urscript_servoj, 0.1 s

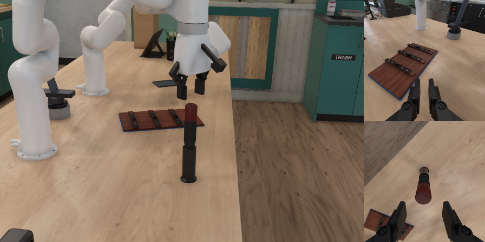R joints -7 8 -6 100 1 73 27, 565 -442 276, 0 0 -100, -64 -77 0, 60. L joints -38 49 38 89 21 99 46, 500 238 147, -60 -72 -36, -77 64 -1, 14. Camera 629 -1479 593, -8 93 -37, 100 9 2
servoj([-0.1258, 0.1350, -0.0984, 1.7397, 0.0132, 1.2688, 0.4655]) # right
rq_move(82) # right
servoj([-0.6594, 0.8473, 0.6687, 1.5551, 0.3704, 1.7267, 0.8062]) # left
rq_move(215) # left

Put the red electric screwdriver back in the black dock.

servoj([-0.1270, 0.1384, -0.0997, 1.6886, 0.0132, 1.3221, 0.4640]) # right
servoj([-0.6595, 0.8465, 0.6685, 1.5558, 0.3707, 1.7262, 0.8073]) # left
